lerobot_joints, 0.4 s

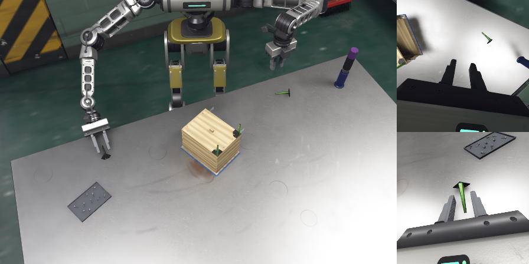R joints 42 58 -65 61 -29 18 -84, 593 -419 775, 81 31 -50, 36 -93 1, 34. L joints 113 65 -93 106 104 -104 68, 400 311 1057, 0 1 -100, -44 90 1, 30. Torso joints 381. Base. Camera 1468 -22 2148, -57 1 -82, 3 100 -1
{"right_j1.pos": 41.5, "right_j2.pos": 58.3, "right_j3.pos": -64.5, "right_j4.pos": 61.3, "right_j5.pos": -29.3, "right_j6.pos": 18.5, "right_j7.pos": -84.0, "right_grip.pos": 31, "left_j1.pos": 112.8, "left_j2.pos": 65.1, "left_j3.pos": -92.8, "left_j4.pos": 106.2, "left_j5.pos": 104.4, "left_j6.pos": -104.4, "left_j7.pos": 68.4, "left_grip.pos": 27, "t1.pos": 380.7, "forward.pos": 0.0, "left.pos": 0.0, "turn_left.pos": 0.0}

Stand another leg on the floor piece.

{"right_j1.pos": 41.5, "right_j2.pos": 58.4, "right_j3.pos": -64.6, "right_j4.pos": 61.3, "right_j5.pos": -29.3, "right_j6.pos": 18.5, "right_j7.pos": -84.0, "right_grip.pos": 0, "left_j1.pos": 112.8, "left_j2.pos": 65.1, "left_j3.pos": -92.8, "left_j4.pos": 106.2, "left_j5.pos": 104.4, "left_j6.pos": -104.4, "left_j7.pos": 68.4, "left_grip.pos": 27, "t1.pos": 380.7, "forward.pos": -0.2, "left.pos": 0.0, "turn_left.pos": 0.0}
